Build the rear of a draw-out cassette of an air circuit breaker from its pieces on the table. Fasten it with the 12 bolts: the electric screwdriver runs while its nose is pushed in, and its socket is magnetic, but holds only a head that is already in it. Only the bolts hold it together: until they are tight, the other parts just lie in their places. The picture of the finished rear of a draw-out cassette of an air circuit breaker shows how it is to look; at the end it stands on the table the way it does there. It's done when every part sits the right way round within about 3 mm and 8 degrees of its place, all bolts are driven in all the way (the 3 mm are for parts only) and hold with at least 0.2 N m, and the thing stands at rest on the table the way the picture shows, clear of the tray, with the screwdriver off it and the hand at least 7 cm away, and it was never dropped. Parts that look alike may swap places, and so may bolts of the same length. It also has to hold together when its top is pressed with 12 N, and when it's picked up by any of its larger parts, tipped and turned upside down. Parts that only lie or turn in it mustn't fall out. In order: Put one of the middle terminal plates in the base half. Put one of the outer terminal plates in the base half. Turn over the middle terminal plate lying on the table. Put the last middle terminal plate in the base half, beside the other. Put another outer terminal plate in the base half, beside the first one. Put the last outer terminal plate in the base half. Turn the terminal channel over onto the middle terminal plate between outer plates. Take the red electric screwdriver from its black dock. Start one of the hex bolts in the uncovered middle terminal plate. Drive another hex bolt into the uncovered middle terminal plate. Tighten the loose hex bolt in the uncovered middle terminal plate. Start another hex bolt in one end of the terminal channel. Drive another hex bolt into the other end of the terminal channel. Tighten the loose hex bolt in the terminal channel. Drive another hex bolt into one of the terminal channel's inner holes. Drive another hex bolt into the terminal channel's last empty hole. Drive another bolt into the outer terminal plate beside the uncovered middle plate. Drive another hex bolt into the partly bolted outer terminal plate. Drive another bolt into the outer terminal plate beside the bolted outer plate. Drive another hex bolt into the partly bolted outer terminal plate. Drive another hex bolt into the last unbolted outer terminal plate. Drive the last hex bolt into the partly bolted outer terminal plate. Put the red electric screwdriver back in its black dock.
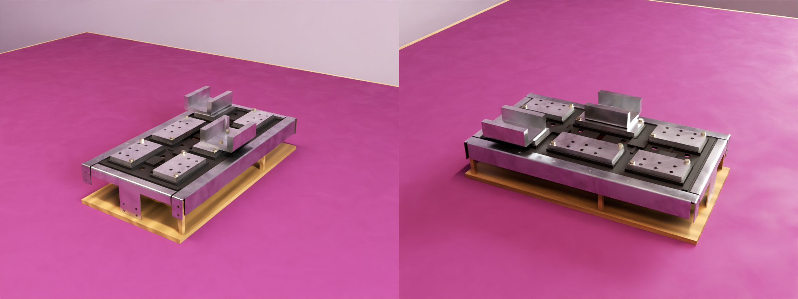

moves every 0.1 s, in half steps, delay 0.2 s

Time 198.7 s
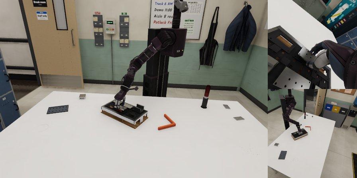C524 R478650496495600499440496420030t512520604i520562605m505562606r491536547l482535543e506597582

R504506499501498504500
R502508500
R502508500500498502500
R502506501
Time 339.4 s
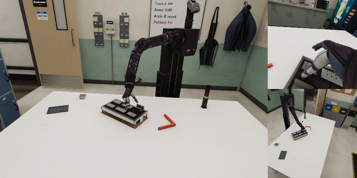C524 R499637480538587470439499421081t513489603i520589604m505589605r492534555l482533550e516552554

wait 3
B500499500
B498496499
B496491498
B494486496
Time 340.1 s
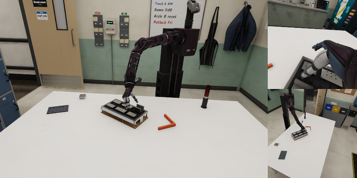C524 R498637480538587470439499421081t513489603i520589604m505589605r492534555l482533550e516551554

B492481494
B490475493
B488470492
B485466491
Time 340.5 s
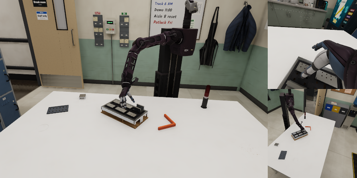C524 R491637481538587469438499421081t513489603i520589604m505589605r492534555l482533550e509552555

B483462489
B482458488
B481453487
B479451487
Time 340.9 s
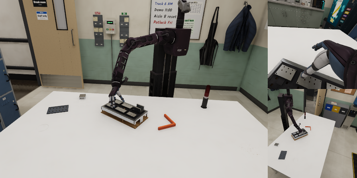C524 R472637483537587468436499423081t513489603i520589604m505589605r492534555l482533550e492552557

B477448486
B476445485
B476443484
B475441484
